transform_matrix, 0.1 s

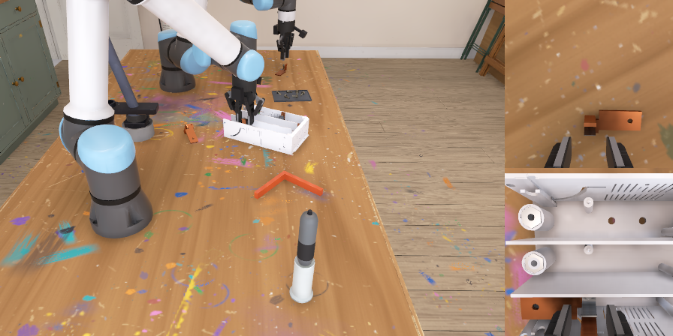R 356 -16 837, 0 0 -100, 89 -45 0, 33. L 518 603 840, 0 0 -100, -48 -88 0, 32. Camera 396 -1185 1437, -1 83 -56, 100 1 0
right matrix: 0.455 0.891 0.002 0.356 0.891 -0.455 0.003 -0.016 0.003 0.000 -1.000 0.837; gripper: 0.033
left matrix: 0.879 -0.477 0.003 0.518 -0.477 -0.879 0.003 0.603 0.001 -0.003 -1.000 0.840; gripper: 0.032

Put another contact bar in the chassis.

right matrix: 0.455 0.891 0.002 0.356 0.891 -0.455 0.003 -0.016 0.004 0.001 -1.000 0.844
left matrix: 0.879 -0.477 0.003 0.518 -0.477 -0.879 0.003 0.603 0.001 -0.004 -1.000 0.840
